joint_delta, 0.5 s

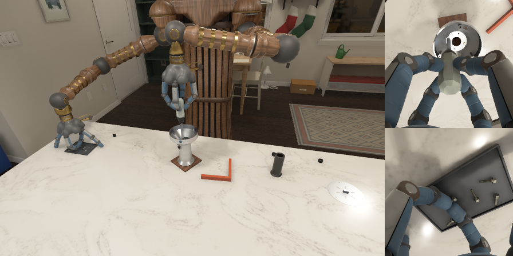R joints 80 70 -94 84 70 -84 -3, 608 -643 766, 0 0 -100, 99 15 0, 0, tips 0 -8 162, 129 0 170, 0 9 162, -131 0 169. L joints 22 89 -79 104 90 -99 -9, 622 -29 1057, 3 -2 -100, 0 100 -2, 27, tips 0 23 177, 22 -2 176, -4 -24 177, -25 3 177. Torso joints 288. Base. Camera 1384 189 1434, -83 -18 -53, -19 98 -5

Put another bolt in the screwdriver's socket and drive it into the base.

R500502502502502496501500t500502499i500500501m500498499r502500501 L500495495499498502498485t502479488i472502482m502531481r531499481 B500500500
